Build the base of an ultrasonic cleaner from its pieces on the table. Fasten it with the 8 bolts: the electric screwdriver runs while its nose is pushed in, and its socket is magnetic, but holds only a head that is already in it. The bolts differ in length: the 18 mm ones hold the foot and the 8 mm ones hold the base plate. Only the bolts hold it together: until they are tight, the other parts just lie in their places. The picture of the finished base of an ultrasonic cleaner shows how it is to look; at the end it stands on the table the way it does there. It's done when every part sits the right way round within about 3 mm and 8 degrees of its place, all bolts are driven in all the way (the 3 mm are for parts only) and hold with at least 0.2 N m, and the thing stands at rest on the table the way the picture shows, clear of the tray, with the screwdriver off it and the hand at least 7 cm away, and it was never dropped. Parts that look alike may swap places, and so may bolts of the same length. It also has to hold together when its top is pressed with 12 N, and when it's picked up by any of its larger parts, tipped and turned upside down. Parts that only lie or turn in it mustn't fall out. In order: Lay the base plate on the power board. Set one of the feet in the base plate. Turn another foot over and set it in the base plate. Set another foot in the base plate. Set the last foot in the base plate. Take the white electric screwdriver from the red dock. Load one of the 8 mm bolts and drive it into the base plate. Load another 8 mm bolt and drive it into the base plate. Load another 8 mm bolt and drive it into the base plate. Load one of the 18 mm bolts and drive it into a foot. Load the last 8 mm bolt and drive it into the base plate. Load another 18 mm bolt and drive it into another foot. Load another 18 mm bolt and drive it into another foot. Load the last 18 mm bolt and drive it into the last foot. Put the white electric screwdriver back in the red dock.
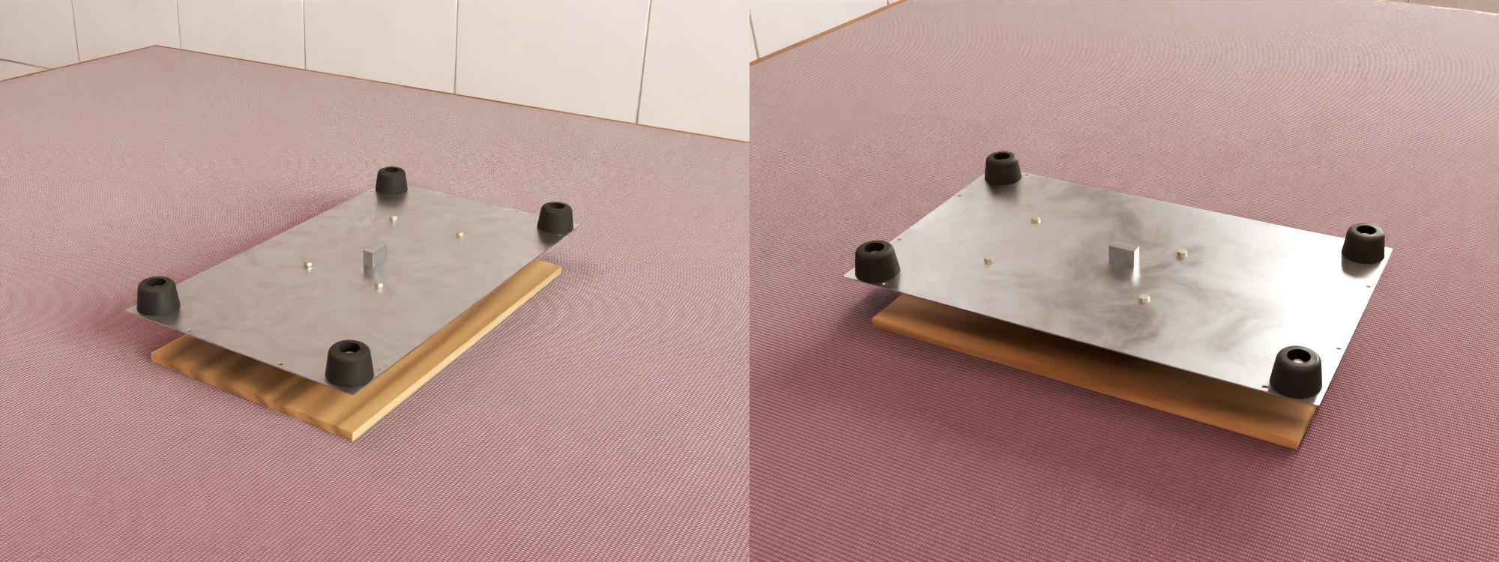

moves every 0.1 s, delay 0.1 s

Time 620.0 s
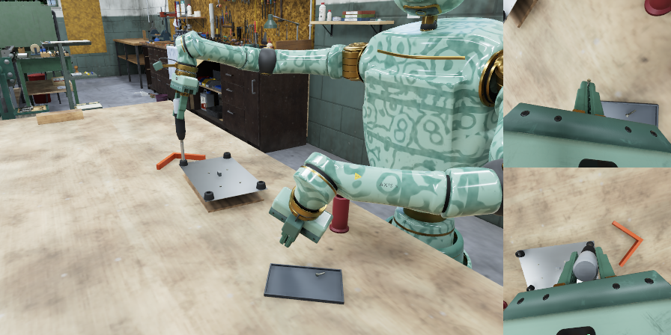C522 R444571538476596487453500588031e516534583 L520612422475584548585543468002e602563382

L507492528537477496500
L508491527539479494500
R500504500 L508491527540482491500
L508491527540485490500
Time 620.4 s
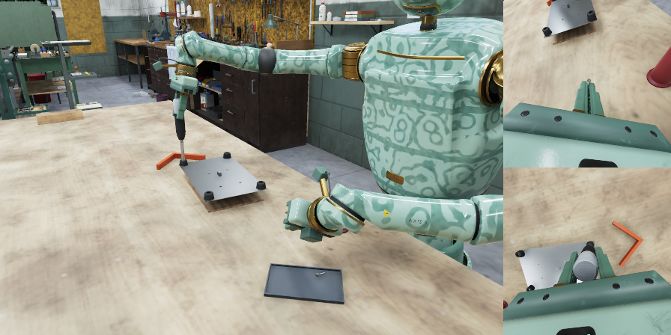C522 R444571538476596487453500588031e516534583 L523608434461554575590538520002e615574381

L507492525537489490500
L505493522533492491500
L503495518525495493500
L502497514517497496500
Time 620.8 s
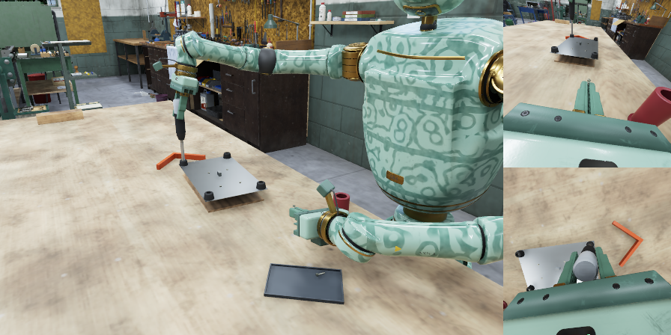C522 R444571538476596487453500588031e516535583 L526605443454519587589507546002e622585387

L501499510510499498500
L500500505504499499500
L499500502
hold
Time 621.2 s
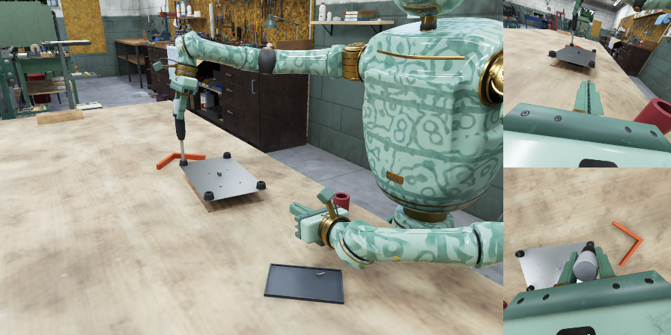C522 R444571538476596487453500588031e516535583 L526605447452510587588499548002e624589391

hold
L500500501
hold
hold
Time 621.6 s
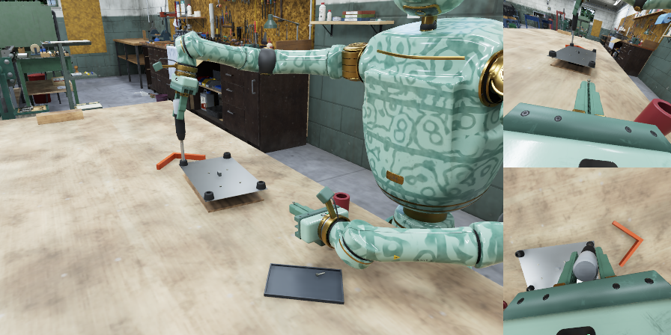C522 R444571538476596487453500588031e516535583 L526605447452510587588499548002e624589391

hold
hold
hold
hold
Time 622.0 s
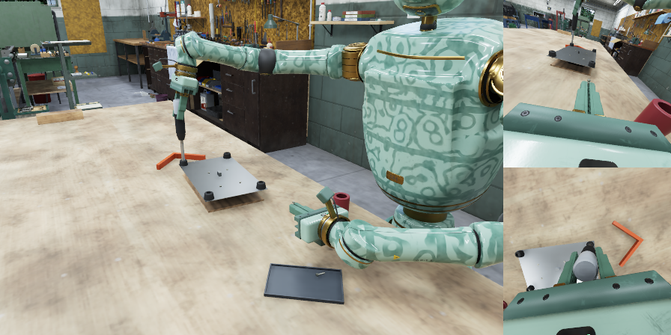C522 R444571538476596487453500588031e516535583 L526605447452510587588499548002e624589391

hold
R501503501
hold
R500503501
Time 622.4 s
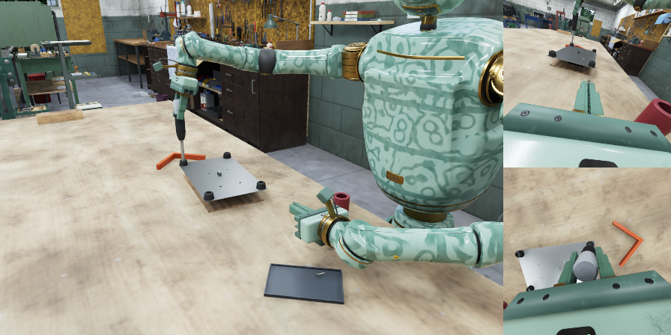C522 R444571538476596487453500588031e516535583 L526605447452510587588499548002e624589391

hold
R500504500
hold
hold
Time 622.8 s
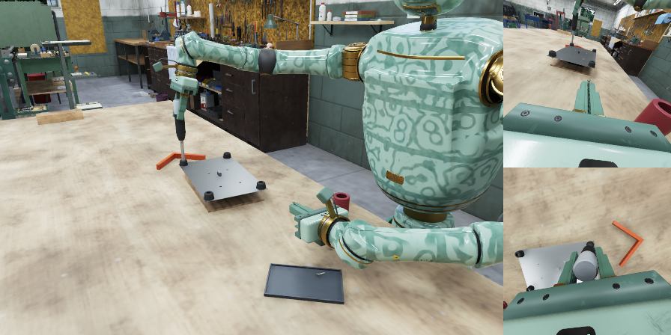C522 R444572538476596487453500588031e516535583 L526605447452510587588499548002e624589391

hold
R500504501
hold
hold
